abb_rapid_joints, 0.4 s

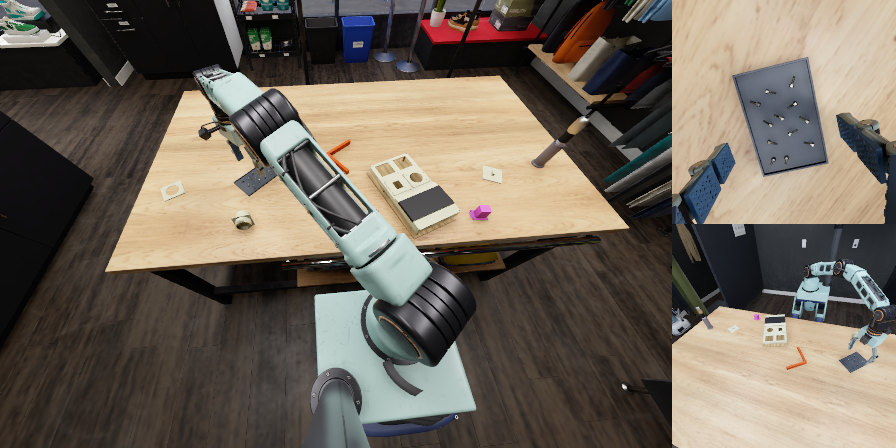R joints -38 67 -12 41 12 72 75, 602 382 837, 0 0 -100, 71 70 0, 109. Torso joints 308. Base. Camera -14 129 1427, 50 -5 -87, -9 -100 0
MoveAbsJ [-38.0,67.3,-12.2,41.0,11.7,72.4,75.0], vmax, fine, tool0;
g_MoveTo 109.3;
Set_torso [307.8];
Set_base [0.0,0.0,0.0];

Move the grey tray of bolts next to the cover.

MoveAbsJ [-38.1,67.9,-12.2,40.9,11.8,71.9,75.7], vmax, fine, tool0;
